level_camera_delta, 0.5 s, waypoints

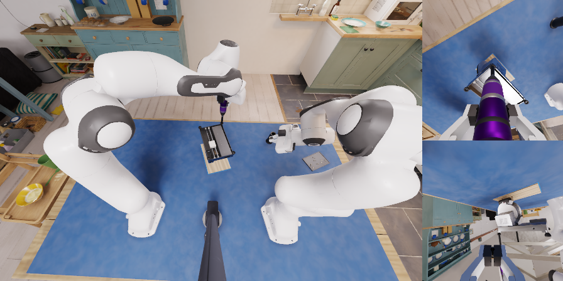R 358 729 495, -80 53 29, -41 -12 -91, 3. L 65 535 591, 0 100 1, 89 0 -46, 37. Camera 901, 0 83 55, 100 0 0

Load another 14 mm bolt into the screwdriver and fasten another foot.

R388463524522485537503 L499504500500500500463
